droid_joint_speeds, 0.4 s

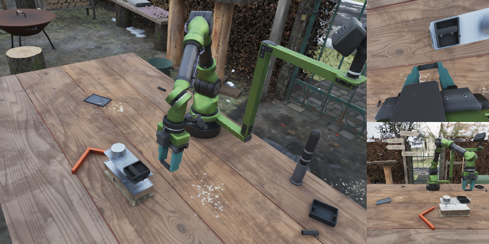R joints -20 20 19 100 -30 66 23, 361 238 154, 10 1 -99, 4 -100 0, 49. Camera 760 763 756, -53 -63 -56, -79 60 7

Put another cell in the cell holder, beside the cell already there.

[0.30, 0.25, -0.09, -0.49, -0.03, 0.46, -0.72, 0.59]
